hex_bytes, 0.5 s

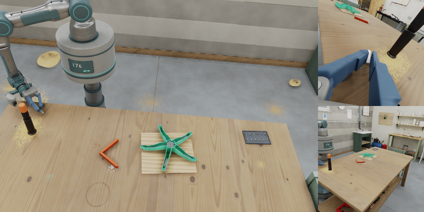R -645 1247 1205, 68 29 -67, -69 -6 -72, 8. Base. Camera 1283, 4 70 71, 100 -6 0

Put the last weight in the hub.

8978117D28327D67D7FFF800800800
